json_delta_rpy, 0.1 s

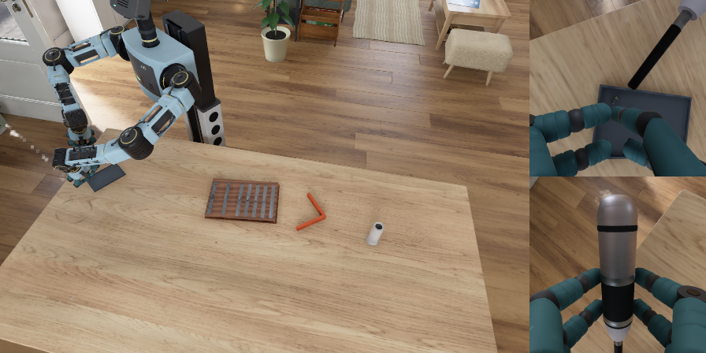R 429 -152 102, 4 -48 -87, -93 30 -22, 26, tips 19 -21 130, 19 21 131, -19 21 131, -19 -21 130. L 496 -6 47, -21 -36 -91, -96 -9 26, 0, tips 1 0 132, 19 -13 105, -19 -13 106, -19 13 106. Base. Camera 593 1199 1166, -44 -46 -77, -72 69 -1

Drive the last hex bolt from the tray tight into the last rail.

{"right": {"grip": 0.10}}
